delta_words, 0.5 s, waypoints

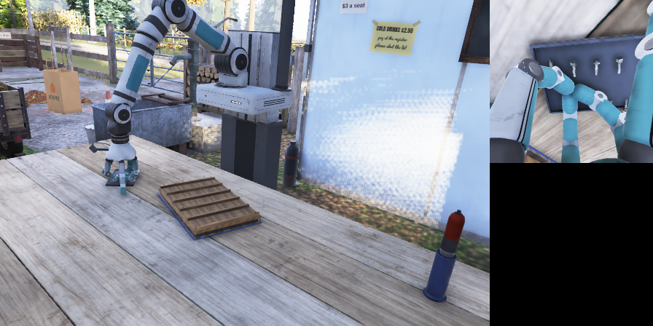R -416 526 1183, 0 100 0, 80 0 60, 1, tips 0 -9 133, 107 -34 135, 7 6 134, -6 5 132, -102 -33 138. Base. Camera 1293, 2 34 94, 100 -5 0

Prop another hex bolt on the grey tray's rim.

R down 1 tipaway 0 open 23t500490500i504498496m505509499r492513500l490497493 B500500500
